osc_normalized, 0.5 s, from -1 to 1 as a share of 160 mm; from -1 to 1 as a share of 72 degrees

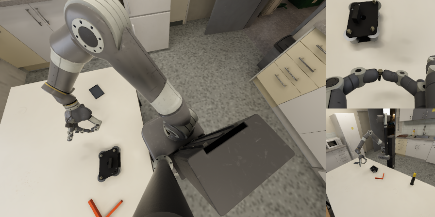R 297 434 122, -49 18 -85, 34 94 1, 7, tips 0 -17 158, 30 105 172, 0 13 160, -30 95 176. Base. Head -30 68. Camera -11 128 757, 32 -19 -93, -50 -87 0

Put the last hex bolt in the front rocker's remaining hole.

[-0.302, -0.054, 0.027, 0.005, 0.091, 0.475, 1.00, 0.000, 0.000, 0.000, 0.000, 0.000, 0.000, 0.000, 0.000, 0.000, 0.000, 0.000, 0.000, 0.000, 0.000, 0.000, 0.000, 0.000]
